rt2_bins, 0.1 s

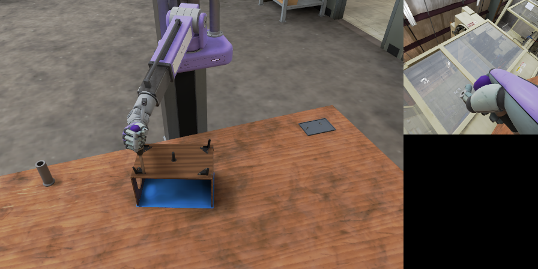R 756 -318 354, 86 49 12, 43 -85 31, 0, tips 36 65 102, 19 31 74, 6 29 74, -8 26 69, -20 27 68. Base. Camera 1567 -364 1031, -74 20 -64, 29 96 -3

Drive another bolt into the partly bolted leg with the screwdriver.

0 128 128 128 128 128 128 255 128 128 128 128 128 128 128 128 128 128 128 128 128 128 128 128 128 128
